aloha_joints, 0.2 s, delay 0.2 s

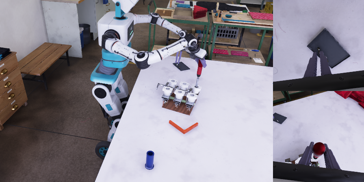R joints 84 38 -61 69 90 -76 -21, 666 -183 304, 40 47 -79, 76 -65 0, 34. L joints 78 52 -95 74 -84 76 107, 507 351 40, -8 -13 -99, 100 -5 -7, 11. Torso joints 356. Base. Camera 501 -1699 1041, -15 82 -55, 98 19 2
[1.366, 0.913, -1.654, 1.285, -1.465, 1.322, 1.869, 0.09, 1.465, 0.661, -1.068, 1.209, 1.568, -1.321, -0.373, 0.27, 0.356, 0.000, 0.000, 0.000]

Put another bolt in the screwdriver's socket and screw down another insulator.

[1.366, 0.915, -1.654, 1.287, -1.465, 1.322, 1.869, 0.09, 1.444, 0.666, -1.069, 1.223, 1.562, -1.304, -0.373, 0.00, 0.356, 0.000, 0.000, 0.000]
